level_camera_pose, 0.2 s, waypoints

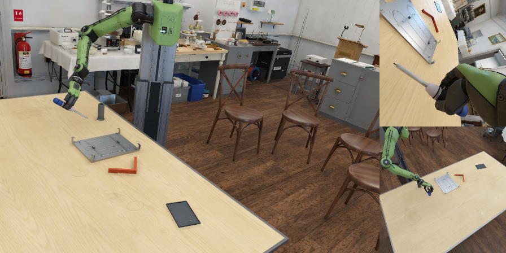R -583 757 1771, -48 85 -22, 40 -1 -92, 26, tips 16 28 124, 23 69 125, 6 69 125, -10 43 56. Base. Camera 1657, 6 40 91, 99 -15 0
R354689693452585478540499408026t500500500i500500500m500500500r500500500 B500500500

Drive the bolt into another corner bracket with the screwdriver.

R358686689450578462563502423012t501526490i499486495m500488496
